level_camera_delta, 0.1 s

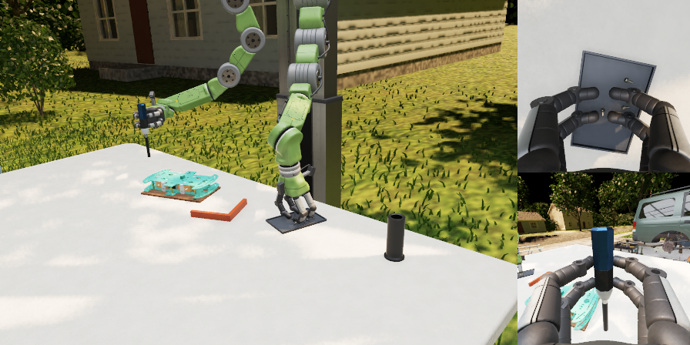R -443 329 1573, -11 -1 -99, -99 2 11, 21, tips 19 -19 145, 18 18 145, -18 19 145, -18 -18 144. L 85 549 1138, 12 99 9, 61 0 -79, 12, tips 19 14 131, 18 -14 130, -18 -14 129, -18 13 129. Base. Camera 550, -2 33 94, 100 5 0

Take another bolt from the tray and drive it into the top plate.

R500500499500500500486t500525487i500465480m500465480r500536480 L500505501501500499491t500496498i500506498m500504499r500496499 B500500500
